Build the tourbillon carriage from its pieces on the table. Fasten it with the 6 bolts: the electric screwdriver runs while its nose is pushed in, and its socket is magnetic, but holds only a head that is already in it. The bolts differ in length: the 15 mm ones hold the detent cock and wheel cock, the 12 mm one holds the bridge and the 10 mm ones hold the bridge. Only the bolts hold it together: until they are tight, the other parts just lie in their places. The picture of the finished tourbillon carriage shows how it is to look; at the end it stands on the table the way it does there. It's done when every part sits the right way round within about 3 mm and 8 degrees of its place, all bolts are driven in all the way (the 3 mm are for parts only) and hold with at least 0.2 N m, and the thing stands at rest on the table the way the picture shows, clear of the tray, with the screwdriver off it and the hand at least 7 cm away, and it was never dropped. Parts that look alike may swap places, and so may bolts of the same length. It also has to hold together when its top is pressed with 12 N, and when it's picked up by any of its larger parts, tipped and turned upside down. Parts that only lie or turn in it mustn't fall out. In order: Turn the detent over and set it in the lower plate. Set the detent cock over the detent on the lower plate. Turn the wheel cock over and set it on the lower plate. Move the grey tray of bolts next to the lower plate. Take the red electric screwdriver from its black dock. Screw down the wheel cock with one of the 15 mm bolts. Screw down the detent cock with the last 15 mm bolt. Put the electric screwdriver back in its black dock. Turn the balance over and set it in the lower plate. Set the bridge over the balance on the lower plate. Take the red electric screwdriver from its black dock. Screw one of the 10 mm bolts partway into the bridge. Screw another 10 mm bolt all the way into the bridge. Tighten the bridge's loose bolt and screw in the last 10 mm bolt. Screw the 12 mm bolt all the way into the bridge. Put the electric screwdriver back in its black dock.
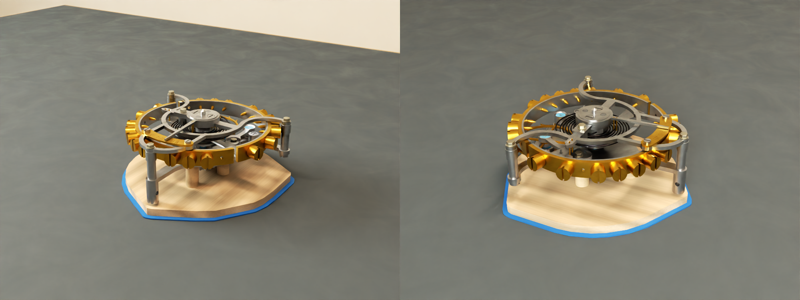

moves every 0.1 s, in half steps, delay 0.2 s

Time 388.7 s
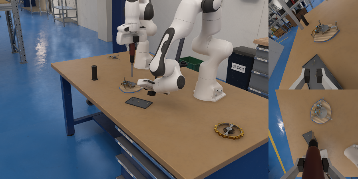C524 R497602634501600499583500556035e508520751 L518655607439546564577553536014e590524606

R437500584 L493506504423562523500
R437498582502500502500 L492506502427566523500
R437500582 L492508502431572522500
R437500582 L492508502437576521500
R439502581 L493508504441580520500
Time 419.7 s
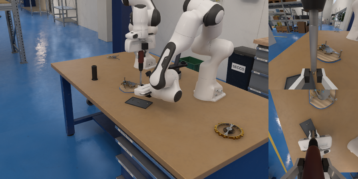C524 R512608614504600495583499556035e505530734 L512653614431511572572501569014e589536586

R500480500
R500470498
R500464498
R500472500
hold
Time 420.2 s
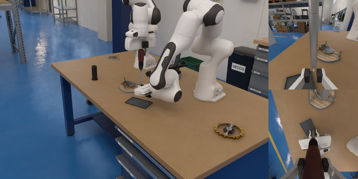C524 R512604614504600495583499556035e505529735 L512653614431511572572500569014e589536586

hold
hold
Le490496512
hold
hold
hold
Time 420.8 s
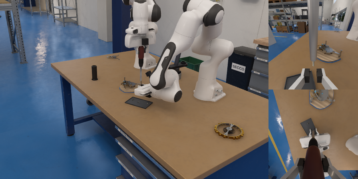C524 R512601614504600495583499556035e506529735 L512653614431511572572500569014e587535588

hold
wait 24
R496498511 L510498490
R493500526 L522496477498500500500
R483504550 L546494456490500500500
R474510574 L568490440480502500500
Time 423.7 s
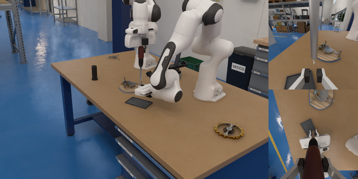C524 R512601615504600495583499556035e506529736 L514653613431511572572500569014e588535588

R467512590 L582486429467504500500
R466512594 L588486430457508500500
R466510594 L588484432451510499500
R468508596 L588482430451512499500
R466508596 L588480430451516498500
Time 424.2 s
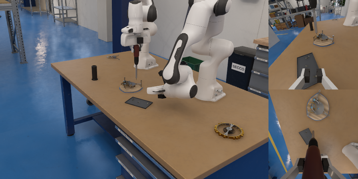C524 R504605638504600494583499556035e513518755 L535650595434532568575521563014e600524597

R464510597 L590480427451518498505
R466512594502502502500 L590482427450520496500
R469516590 L592488429450522496504
R476528566 L592490429452524493500
R487542539 L594492428453526491500
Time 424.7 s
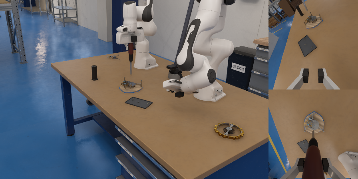C524 R495608663504600495583500556035e525514772 L558646577445561557583542536019e611516612

R499544516 L594498427453528491500
R503536504 L594502428455530490506
R502520498 L594506428457530488500
L594508428458532486511
L594512428460534483500
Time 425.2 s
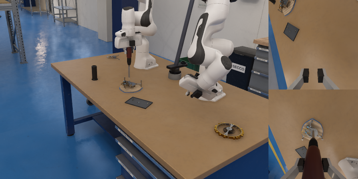C524 R494618668504600496583500556035e524514772 L583645558462584539590543496019e617514618

L596514426462534483505
L596514426462534483500
L596516426464536481504
L594518428465536478500
L590520429469536478500
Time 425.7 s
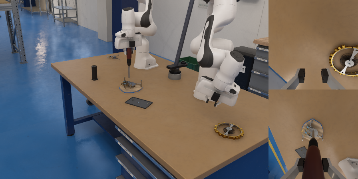C524 R494618668504600495583500556035e524514772 L607648540483597517587523456038e619515614

L574528441476528480500
L551540457483520485500
L528546476488510490500
L511544492495504495505
L502530498
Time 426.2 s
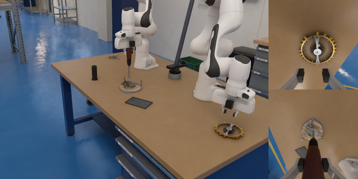C524 R494618668504600495583500556035e524514772 L624656527499600501577501436038e620519602

hold
hold
L498500500498500500497
hold
L500500500
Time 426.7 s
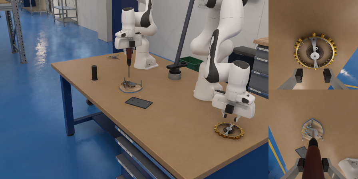C524 R494618668504600495583500556035e524514772 L624660527500600500576500435043e619521598

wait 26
R500502500
R498506500
R498508502
R498508502
R498506500
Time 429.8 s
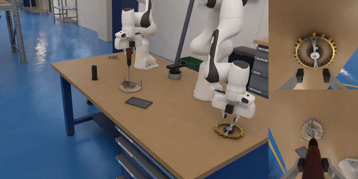C524 R493619668504600495583500556035e524514771 L624660527500600499576500435040e619521598

R500506500
R500504500
R500504500
R500504500
R500504500
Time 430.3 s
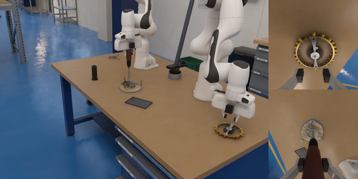C524 R493621668504600495583500556035e523514770 L624660527500600499576500435040e619521598

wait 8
R500500500
R500496502
hold
hold
R500500500
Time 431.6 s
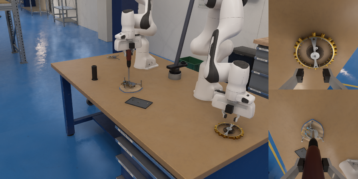C524 R493621668504600495583500556035e523514771 L624660527500600499576500435040e619521598

hold
R500502500
R500504500
hold
hold
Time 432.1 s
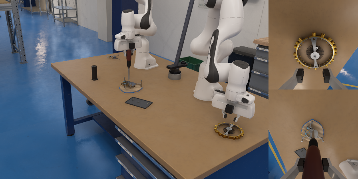C524 R493621668504600495583500556035e523514770 L624660527500600499576500435040e619521598

hold
hold
Re493500504
hold
hold
R500502500
